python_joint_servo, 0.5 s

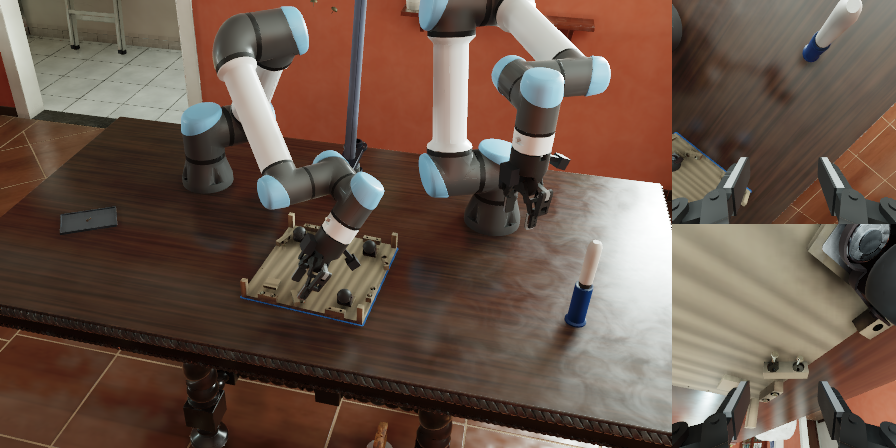R joints 43 36 90 118 122 107, 522 14 56, 26 -47 -84, 88 48 1, 63. L joints -26 -13 109 96 90 -76, 469 469 296, -1 0 -100, 77 64 -1, 63. Camera 1724 401 1075, -80 -20 -56, -25 97 1
right.servo_j([0.743, 0.632, 1.574, 2.051, 2.126, 1.862])
right.gripper.move(0.063)
left.servo_j([-0.451, -0.234, 1.908, 1.673, 1.573, -1.327])
left.gripper.move(0.063)

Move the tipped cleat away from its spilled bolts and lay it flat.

right.servo_j([0.744, 0.661, 1.582, 2.088, 2.126, 1.863])
